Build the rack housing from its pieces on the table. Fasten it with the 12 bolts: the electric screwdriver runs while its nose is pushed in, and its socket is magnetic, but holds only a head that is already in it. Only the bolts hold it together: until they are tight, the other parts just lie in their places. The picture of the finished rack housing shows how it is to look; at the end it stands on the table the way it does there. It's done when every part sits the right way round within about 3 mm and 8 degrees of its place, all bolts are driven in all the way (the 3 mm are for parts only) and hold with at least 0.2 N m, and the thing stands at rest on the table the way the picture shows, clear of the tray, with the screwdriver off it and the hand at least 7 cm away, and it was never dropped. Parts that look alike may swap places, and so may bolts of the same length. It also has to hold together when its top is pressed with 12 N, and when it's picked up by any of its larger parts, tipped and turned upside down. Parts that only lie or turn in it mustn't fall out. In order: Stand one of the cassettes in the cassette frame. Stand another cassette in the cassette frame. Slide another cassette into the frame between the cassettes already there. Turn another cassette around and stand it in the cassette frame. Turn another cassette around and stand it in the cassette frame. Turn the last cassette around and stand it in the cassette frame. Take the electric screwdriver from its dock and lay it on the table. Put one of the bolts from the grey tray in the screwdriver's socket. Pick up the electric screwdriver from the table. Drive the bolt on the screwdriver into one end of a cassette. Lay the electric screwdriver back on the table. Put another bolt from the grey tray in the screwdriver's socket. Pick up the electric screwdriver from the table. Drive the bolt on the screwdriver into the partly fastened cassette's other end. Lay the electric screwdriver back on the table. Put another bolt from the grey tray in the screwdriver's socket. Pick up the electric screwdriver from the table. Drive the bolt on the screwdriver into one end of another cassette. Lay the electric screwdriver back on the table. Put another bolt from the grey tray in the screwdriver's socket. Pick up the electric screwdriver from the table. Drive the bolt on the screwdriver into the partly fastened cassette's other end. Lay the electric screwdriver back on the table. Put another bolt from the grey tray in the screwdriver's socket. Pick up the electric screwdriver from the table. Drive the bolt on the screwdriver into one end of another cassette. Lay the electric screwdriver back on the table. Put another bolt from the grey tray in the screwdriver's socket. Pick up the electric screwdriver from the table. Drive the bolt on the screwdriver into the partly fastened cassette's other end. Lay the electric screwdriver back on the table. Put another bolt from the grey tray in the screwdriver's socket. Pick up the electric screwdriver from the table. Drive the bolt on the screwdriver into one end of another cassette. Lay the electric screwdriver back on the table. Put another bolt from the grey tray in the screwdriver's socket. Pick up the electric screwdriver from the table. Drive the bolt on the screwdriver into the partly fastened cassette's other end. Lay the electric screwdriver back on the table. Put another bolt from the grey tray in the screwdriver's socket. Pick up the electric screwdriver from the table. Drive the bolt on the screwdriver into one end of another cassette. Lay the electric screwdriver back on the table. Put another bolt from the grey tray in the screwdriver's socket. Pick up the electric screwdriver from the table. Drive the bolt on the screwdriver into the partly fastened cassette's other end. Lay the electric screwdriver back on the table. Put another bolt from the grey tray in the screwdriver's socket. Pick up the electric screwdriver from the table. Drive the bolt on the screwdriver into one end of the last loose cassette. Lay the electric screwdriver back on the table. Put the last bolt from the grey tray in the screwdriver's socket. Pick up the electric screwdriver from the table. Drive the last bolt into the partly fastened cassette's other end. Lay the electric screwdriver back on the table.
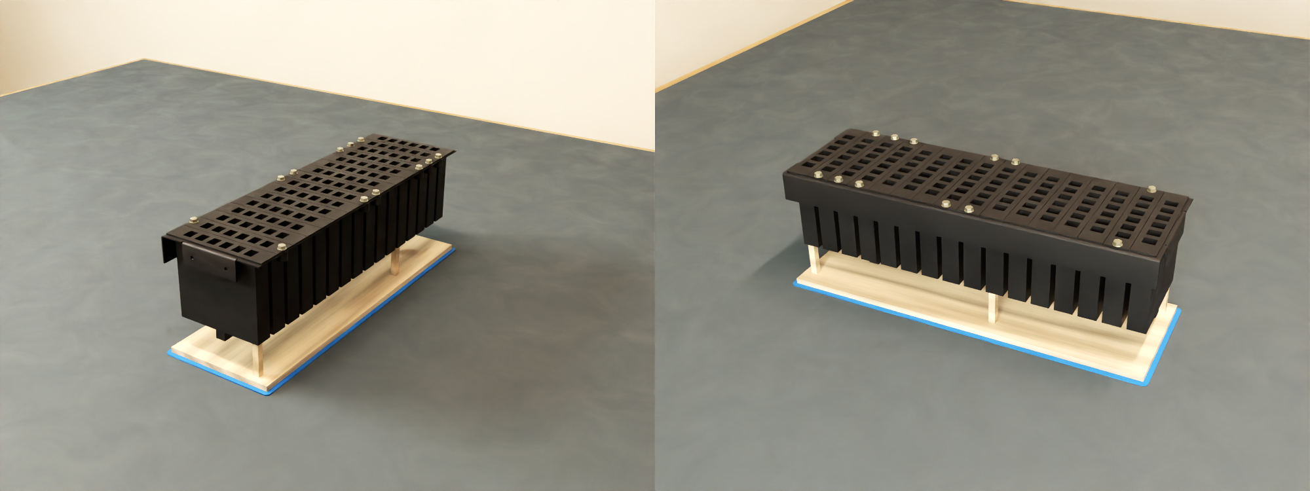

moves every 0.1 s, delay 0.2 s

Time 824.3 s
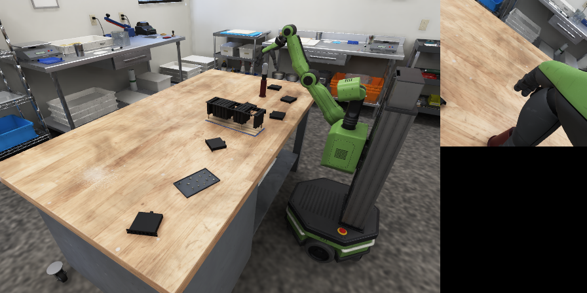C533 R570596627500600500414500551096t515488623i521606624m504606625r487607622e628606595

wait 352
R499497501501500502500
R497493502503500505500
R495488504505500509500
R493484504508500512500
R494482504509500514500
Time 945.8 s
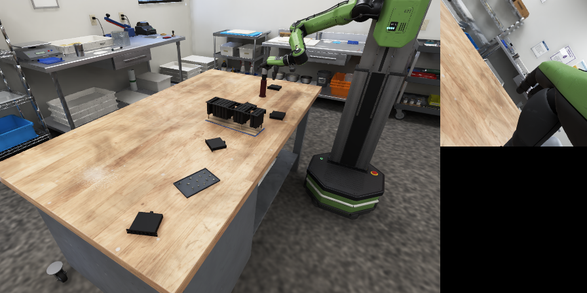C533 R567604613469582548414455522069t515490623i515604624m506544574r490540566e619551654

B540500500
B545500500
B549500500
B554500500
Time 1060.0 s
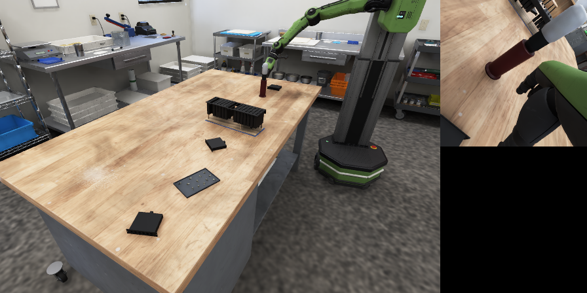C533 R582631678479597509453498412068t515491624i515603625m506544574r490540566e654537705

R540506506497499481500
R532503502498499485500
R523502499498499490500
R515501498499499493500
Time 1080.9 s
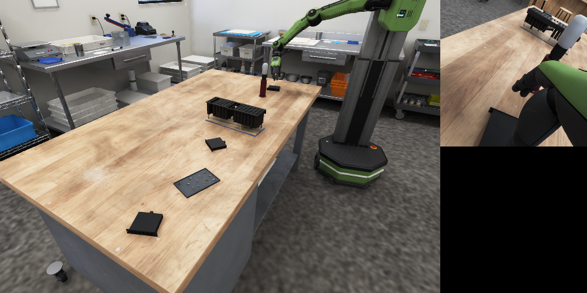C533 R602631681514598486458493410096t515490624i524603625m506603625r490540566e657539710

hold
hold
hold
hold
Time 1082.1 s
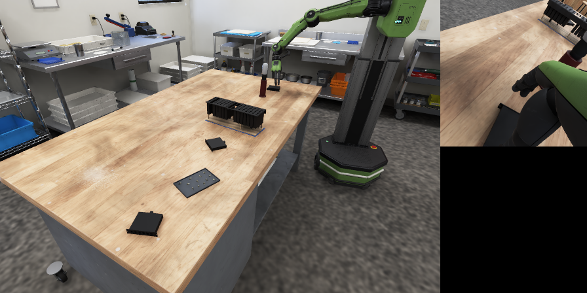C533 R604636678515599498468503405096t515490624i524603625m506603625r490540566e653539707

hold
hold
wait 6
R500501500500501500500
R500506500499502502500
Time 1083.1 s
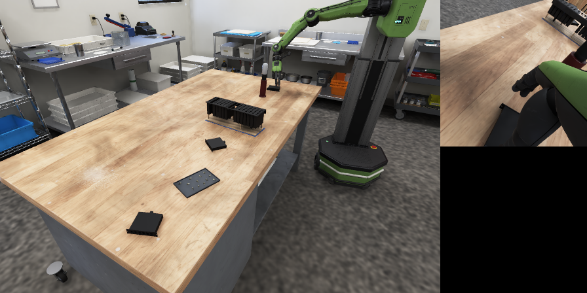C533 R604636678515599499469504405096t515490624i524603625m506603625r490540566e653538706

R500511500499503504500
R500516501500504506500
R500518501500504507500
R501517501501503507500
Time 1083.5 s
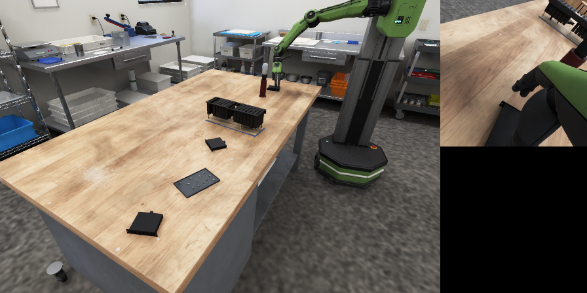C533 R604639678511599498466502406096t515490624i524603625m506603625r490540566e654540708

R501514500502501507500
R500510499502500505500
R501507500501500503500
hold
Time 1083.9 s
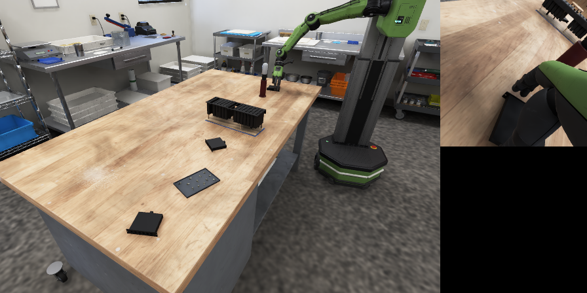C533 R604646678501600500462500407096t515490624i524603625m506603625r490540566e657544710

R500500500500500501500
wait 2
Rt500503501m500498500
Rt500512501i500491500m500490500
Rt500513500i500489500m500488500
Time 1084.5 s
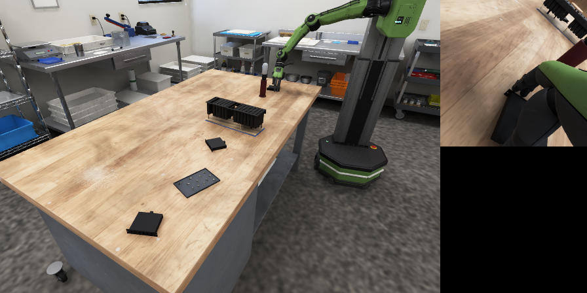C533 R604648678499600500462500407096t515490624i524603625m506603625r490540566e657546711

Ri500490499m500488500
Rt500508499i500490499m500488500
Rt500501500i500499500m500499500
Rt501505501i500500501m500499500r500501499
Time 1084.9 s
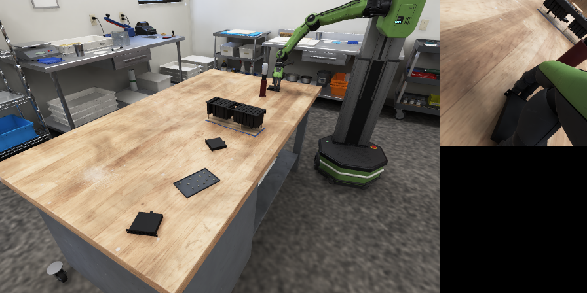C533 R604648678499600500462500407074t515503624i524592625m506592625r490540566e657546711

Rt501510501i500500501m500499500r500500497
Ri500497501m500497500
Rt500509500i500495500m500494500r500500497
Ri500494500r500500497
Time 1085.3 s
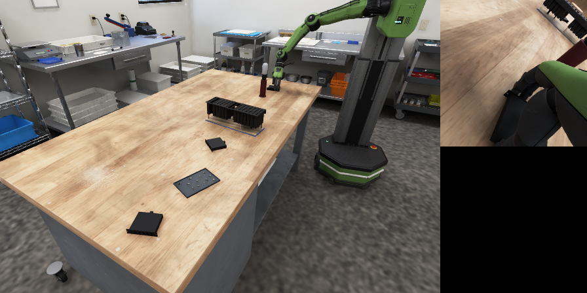C533 R604647678499600500462500407069t515506625i524590626m506590625r490540564e657546711

hold
Ri500496500r500500497
Rt500509500
Rt500514499i499494500m500493499r500501497
Rt501520499i499491500m499491499
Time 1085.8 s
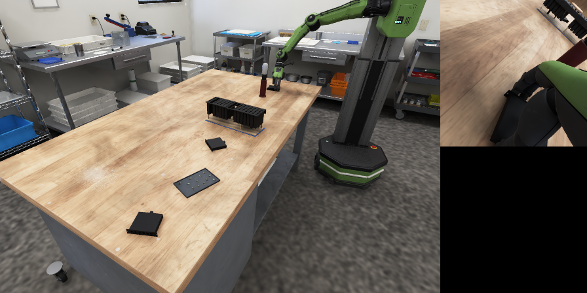C533 R604647678499600500462500407068t515506625i524589626m507588626r490540560e657546711

Rm499490499
Rt501521499i500489500m499489499r500501499
Rt501521498
Rr500501499
Rr500501499
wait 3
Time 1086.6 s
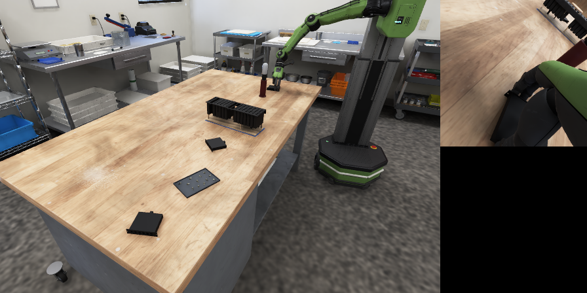C533 R604648678499600500462500407067t515507624i524589626m506588625r490543556e657546711

hold
Rt500520498
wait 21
R500496500500499499500
R500489500500495498500
R491483498499497498500
R477480494497504500500m500489498
R465479489494510502500
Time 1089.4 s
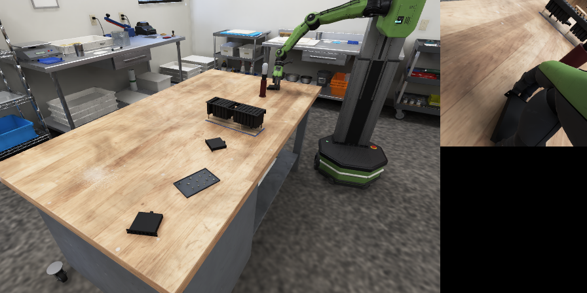C533 R603645678501600500466500406066t515507624i524589626m506588626r490543556e657544710

R459479487491515504500
R457479489489519504500
R458479493489520504500
R462480496489519504500
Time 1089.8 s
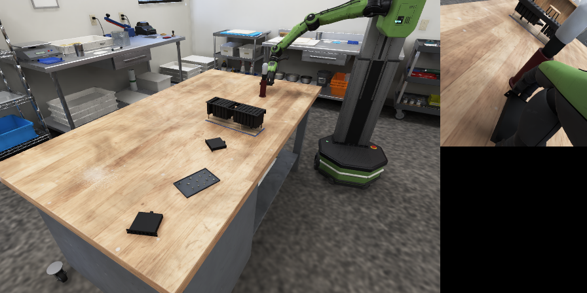C533 R588635673496599490451489414066t515507624i524588626m507587625r490543556e655544706

R469482497490516503500
R477486498492512502500
R485490500494509501500t501521499
R492494500
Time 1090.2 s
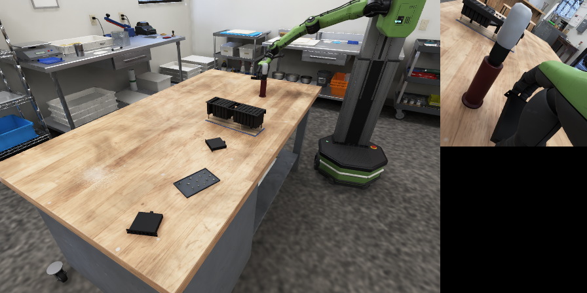C533 R572627671488596476431475432066t515507624i524588626m507587625r490543556e654549702

R497497500499502501500
hold
hold
Rt502521498
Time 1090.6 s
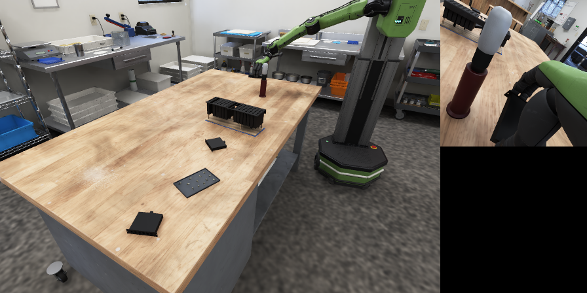C533 R569625671486595473427472438066t515506625i524588626m507587625r490543556e654550700

hold
R501495500
R500487500t501521498
R500480500500500500500e500481500
R501475500e500476500
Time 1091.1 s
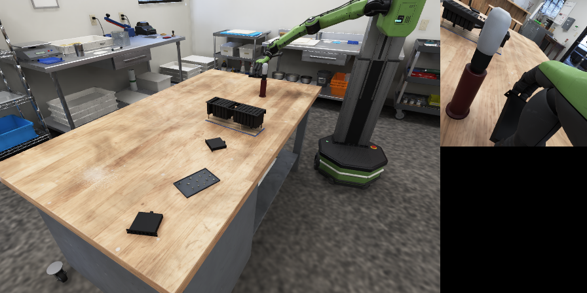C533 R569623671486595473427471438066t516507625i524588626m507587625r490543556e654549700

R501470500e500471500
R501467500t500521498e501467500
R502467500e502466500
R502469499e503467500
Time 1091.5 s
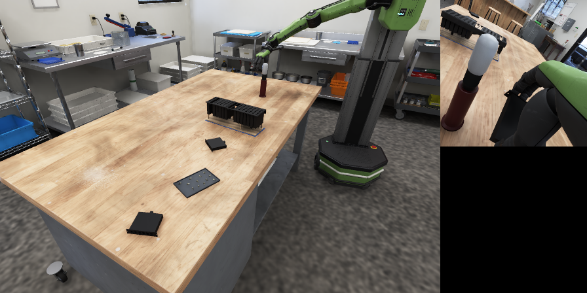C533 R569612671487595473427472437066t516507624i524588626m507587625r490543556e654540700

R503473499e504470500
R504478500e505474501
R504485500e505481501
hold
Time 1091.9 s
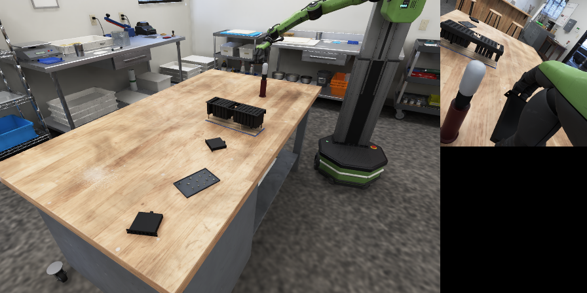C533 R568600671488596473428473436066t515507624i524588626m507587625r490543556e653528700

hold
hold
hold
hold
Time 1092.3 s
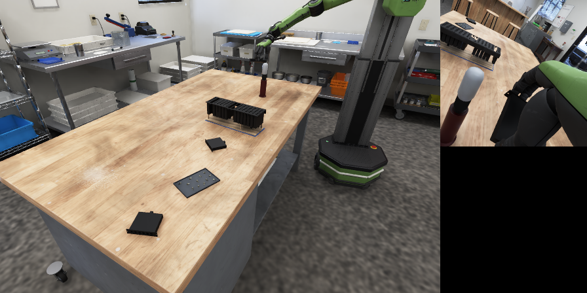C533 R569598671486595473427472438066t515507624i524588626m507587625r490543556e654523700

hold
R500498502 B500500495
R500499511500501500500m499490499 B500500482
R499500529500504500500 B500500463
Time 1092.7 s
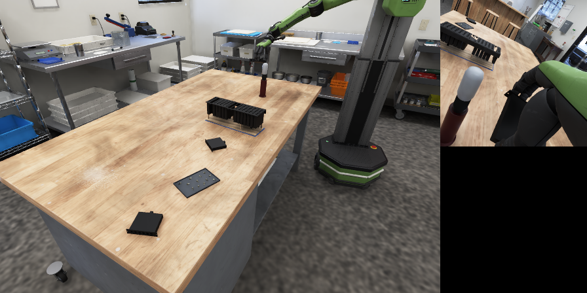C533 R569598671486595473427472438066t515507624i524588626m507587625r490543556e654523700

R500501545500506500500 B500500448
R504500548499506500500 B500500440
R507499535499505500500 B500500441
B500500449
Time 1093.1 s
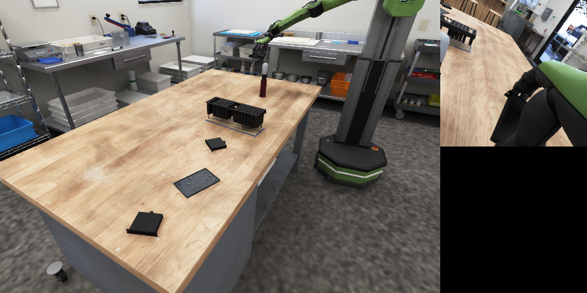C533 R571598708481595476417472452066t515507624i524588626m506587625r490543556e658525712

R497499489501499500500 B500500465
R490500468501496500500 B500500484
R486499455501494500500
R488498456501494500500
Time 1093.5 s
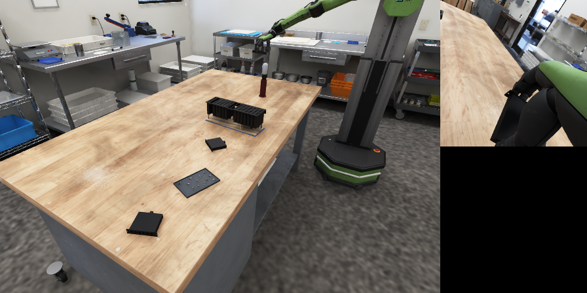C533 R579598738478595479411471465066t515507624i524588626m506587625r490543556e666527728

R494498470500496500500
R498498485
R500499496500499501500
Rm499490498
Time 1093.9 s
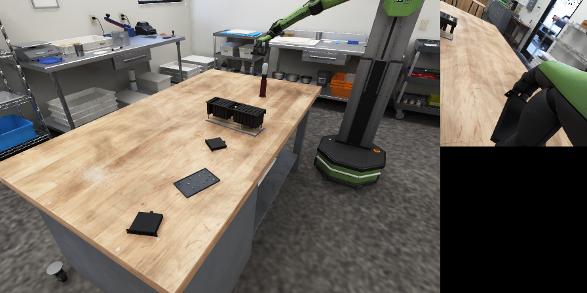C533 R575597722480595478414472458066t515507624i524588626m506587625r490543556e664523729

R501500500500500500500
hold
R500499500
R501499500
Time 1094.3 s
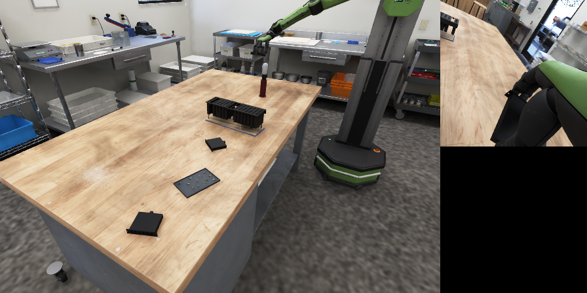C533 R575598722480595477414472458066t515507624i524588626m506587625r490543556e664523729

hold
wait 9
R499500500500501500500
R495501500500505501500
R490503500499509502500i500489500
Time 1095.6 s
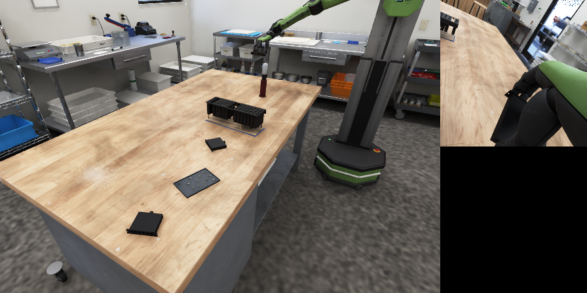C533 R575598722480595477414472458066t515507624i524588626m506587625r490543556e664523729

R486506500498514503500
R484510500498518503500
R485513499499521503500
R487514499499521502500
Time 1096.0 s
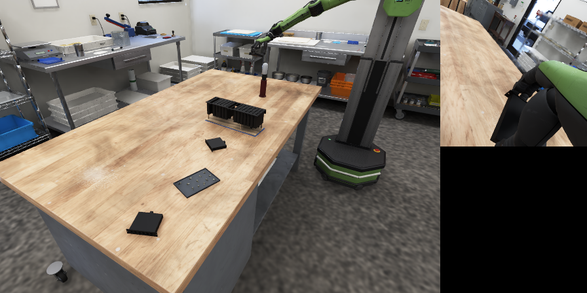C533 R570600722473594479409468473066t515507624i524588626m506587625r490543556e664525728

R490514498498521502500
R492514496498521501500
R495515494499521500500
R497515493499521500500m500490499
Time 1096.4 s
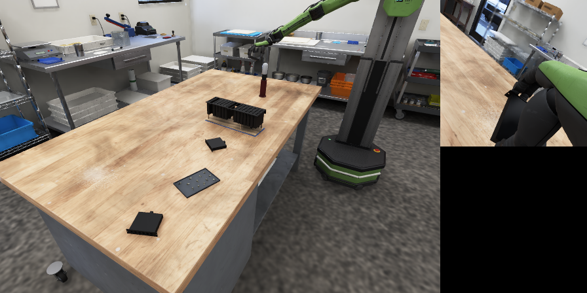C533 R564606722466593486406466503066t515507624i524588626m506587625r490543556e665531724

R500516491498521499500
R504515488498521498500
R508514486498521497500
R510513485498520496500
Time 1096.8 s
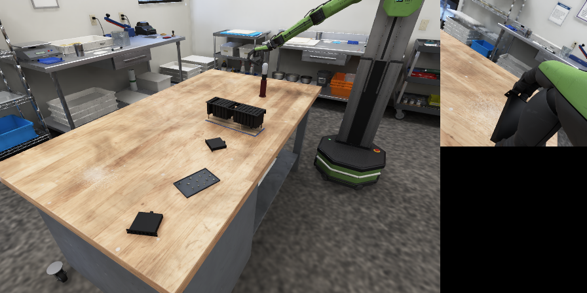C533 R563613719464593495411468533066t515507624i524588626m507587625r490543556e665537717

R513513481498520495500
R515512477498520494500
R516510473498519493500
R517508471498518492500
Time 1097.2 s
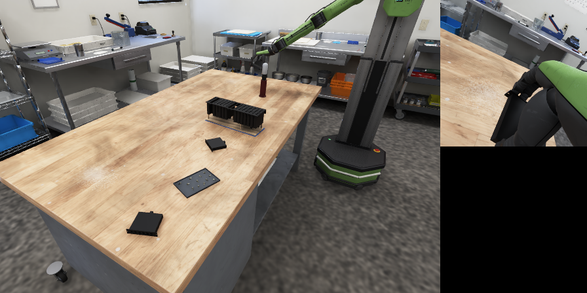C533 R568619712470595502424475560066t515507624i524588626m507587625r490543556e666543710

R520505468498518492500
R523503465498517491500
R525501462498516490500
R527500461498515490500
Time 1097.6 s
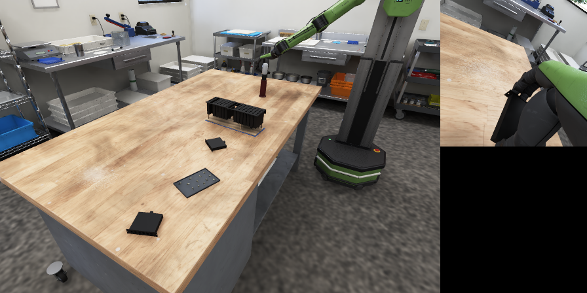C533 R576622699481598505442485580066t515507624i524588626m507587625r490543556e665547698

R524498466499513491500
R520498473499510493500
R515499480499507495500
R511500486499504496500
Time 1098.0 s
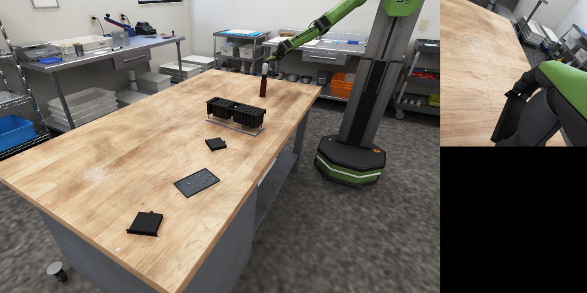C533 R587622683496600505458493591066t515507624i524588626m507587625r490543556e664549687

R506500493500502498500
hold
Ri499489500
hold
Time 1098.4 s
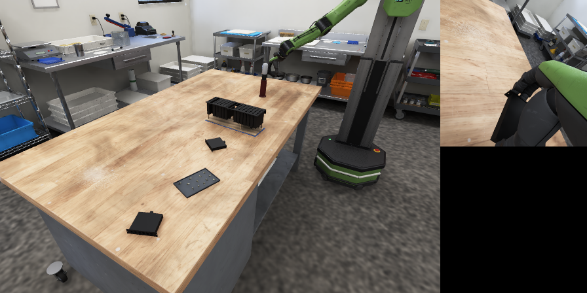C533 R591622678500600505463496593066t515507624i524588626m507587625r490543556e665550682

hold
R500503500
R500509500e499509499
R500518499e499520500
R499525499e499526500
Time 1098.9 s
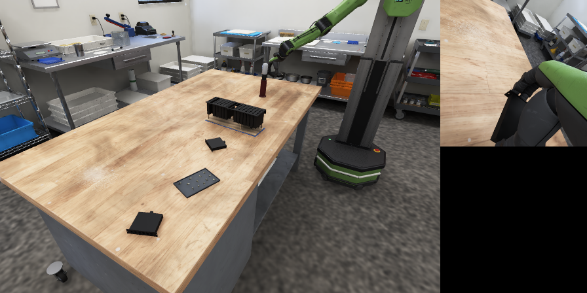C533 R591623679500600504463496593066t515507624i524588626m507587625r490543556e665549682

R499527499500500500500e499528499
R500527499e499530500
R500524499e499529501
R500520500e499525501
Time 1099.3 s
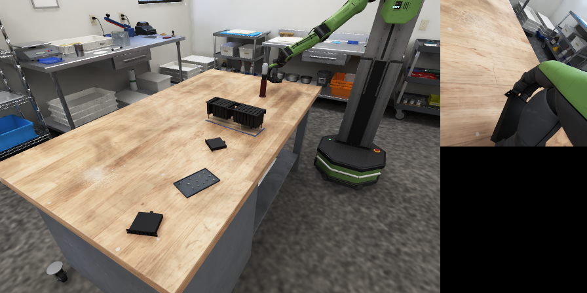C533 R591634678500600504463497593066t515507624i524588626m507587625r490543556e665559682

R499512500t502521498e499518501
hold
hold
hold
